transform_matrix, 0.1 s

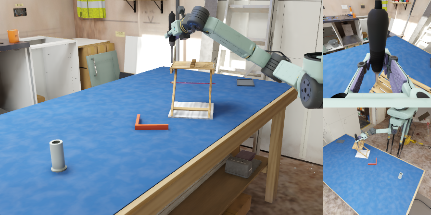R 909 -218 339, 81 -47 -35, -50 -87 1, 28. Base. Camera 27 1085 529, 56 -77 -32, -81 -58 -1
matrix: 0.306 -0.500 0.810 0.909 -0.164 -0.866 -0.473 -0.218 0.938 0.011 -0.347 0.339; gripper: 0.028
base: 0.000 0.000 0.000

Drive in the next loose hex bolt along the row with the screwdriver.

matrix: 0.305 -0.500 0.810 0.909 -0.164 -0.866 -0.473 -0.218 0.938 0.011 -0.347 0.334; gripper: 0.001
